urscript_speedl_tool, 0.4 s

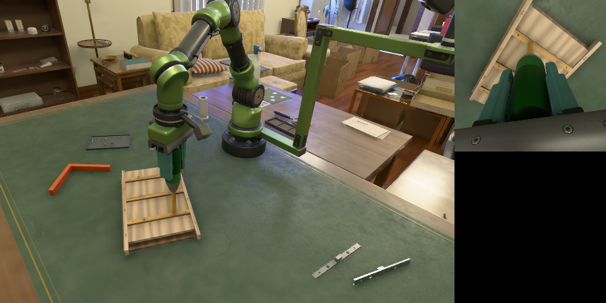R -105 388 537, -2 100 3, -45 2 -89, 38. Camera 1331, 3 53 85, 100 -5 0

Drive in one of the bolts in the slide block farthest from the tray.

speedl(in_tool([-0.010, -0.004, 0.002, -0.02, 0.06, 0.00]), a=5)
rq_move(255)
